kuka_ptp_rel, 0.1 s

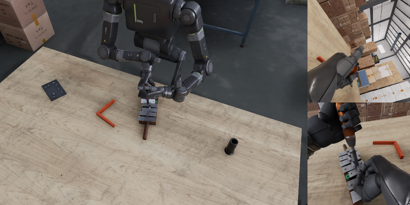R joints 28 5 -80 109 -22 -84 119, 344 153 48, 27 62 -74, 92 -38 1, 0, tips 19 40 106, 19 50 107, 7 45 64, -11 42 58, -22 42 52. L joints 6 25 -6 103 119 -52 25, 420 110 218, -19 -93 32, -96 24 11, 0, tips 67 -95 79, 22 -32 70, 5 -30 61, -11 -29 59, -29 -50 72. Torso joints 282. Base. Camera 1167 517 1083, -58 -25 -77, -40 91 1

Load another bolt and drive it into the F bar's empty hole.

L: PTP_REL {A1 -0.13, A2 0.03, A3 0.01, A4 0.20, A5 -0.03, A6 0.08, A7 0.06}
